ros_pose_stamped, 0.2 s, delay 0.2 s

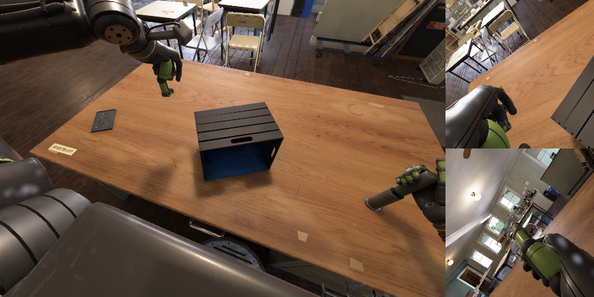R 459 -360 192, 26 96 15, 96 -26 4, 0, tips 65 95 80, 22 56 88, 5 52 86, -12 51 84, -30 59 84. L 433 295 319, 0 0 -100, -98 -18 0, 29, tips 16 -17 107, 16 -77 107, 6 -44 74, -10 -41 66, -21 -39 60. Base. Camera 89 25 596, 56 21 -80, 35 -94 0
right_pose: {position: {x: 0.4586, y: -0.3604, z: 0.1917}, orientation: {x: -0.510, y: -0.408, z: -0.610, w: 0.449}}
right_gripper: {position: 0.0000}
right_thumb: {thumb_x: 0.0647, thumb_y: 0.0951, thumb_z: 0.0801}
right_index: {index_x: 0.0220, index_y: 0.0555, index_z: 0.0878}
right_middle: {middle_x: 0.0049, middle_y: 0.0524, middle_z: 0.0856}
right_ring: {ring_x: -0.0122, ring_y: 0.0510, ring_z: 0.0837}
right_little: {little_x: -0.0301, little_y: 0.0592, little_z: 0.0842}
left_pose: {position: {x: 0.4329, y: 0.2951, z: 0.3192}, orientation: {x: 0.767, y: -0.642, z: 0.000, w: 0.000}}
left_gripper: {position: 0.0287}
left_thumb: {thumb_x: 0.0163, thumb_y: -0.0169, thumb_z: 0.1066}
left_index: {index_x: 0.0160, index_y: -0.0774, index_z: 0.1075}
left_middle: {middle_x: 0.0063, middle_y: -0.0438, middle_z: 0.0738}
left_ring: {ring_x: -0.0099, ring_y: -0.0405, ring_z: 0.0656}
left_little: {little_x: -0.0214, little_y: -0.0391, little_z: 0.0597}
base: {forward: 0.0000, left: 0.0000, turn_left: 0.000}

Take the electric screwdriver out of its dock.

right_pose: {position: {x: 0.4631, y: -0.3594, z: 0.1941}, orientation: {x: -0.503, y: -0.405, z: -0.612, w: 0.456}}
right_gripper: {position: 0.0001}
right_thumb: {thumb_x: 0.0639, thumb_y: 0.0955, thumb_z: 0.0802}
right_index: {index_x: 0.0219, index_y: 0.0529, index_z: 0.0845}
right_middle: {middle_x: 0.0050, middle_y: 0.0499, middle_z: 0.0816}
right_ring: {ring_x: -0.0122, ring_y: 0.0495, ring_z: 0.0801}
right_little: {little_x: -0.0304, little_y: 0.0578, little_z: 0.0826}
left_pose: {position: {x: 0.4332, y: 0.2950, z: 0.3190}, orientation: {x: 0.767, y: -0.642, z: 0.000, w: 0.001}}
left_thumb: {thumb_x: 0.0162, thumb_y: -0.0168, thumb_z: 0.1065}
left_index: {index_x: 0.0157, index_y: -0.0775, index_z: 0.1075}
left_middle: {middle_x: 0.0063, middle_y: -0.0438, middle_z: 0.0739}
left_little: {little_x: -0.0214, little_y: -0.0391, little_z: 0.0589}
base: {forward: 0.0001, left: 0.0001, turn_left: 0.000}
